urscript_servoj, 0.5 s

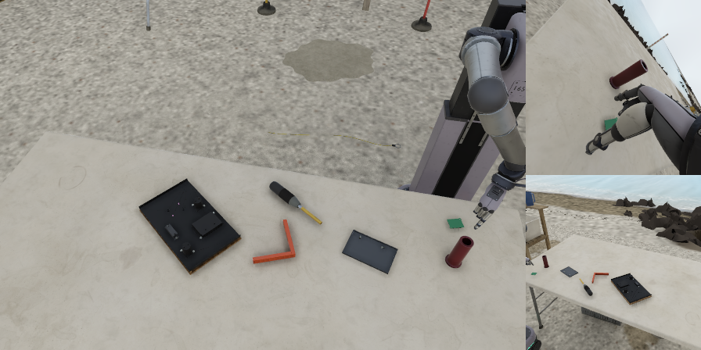R joints 101 9 36 115 50 70 -26, 408 -51 65, 0 0 -100, 85 -52 0, 60, tips 12 -10 103, 13 88 104, 6 37 63, -8 34 56. Torso joints 834. Base. Camera 1270 -554 1125, -64 -15 -76, -21 98 -1
servoj([1.7562, 0.1575, 0.6298, 2.0114, 0.8744, 1.2254, -0.4467])
rq_move(66)
set_thumb([0.012, -0.010, 0.103])
set_index([0.013, 0.088, 0.104])
set_middle([0.006, 0.037, 0.063])
set_ring([-0.008, 0.034, 0.056])
set_torso([0.834])
set_base([0.000, 0.000, 0.0000])

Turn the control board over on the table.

servoj([1.7999, 0.3135, 0.7115, 2.0234, 1.2472, 1.4001, -0.1931])
rq_move(148)
set_thumb([0.013, 0.009, 0.104])
set_index([0.013, 0.071, 0.105])
set_middle([0.006, 0.037, 0.062])
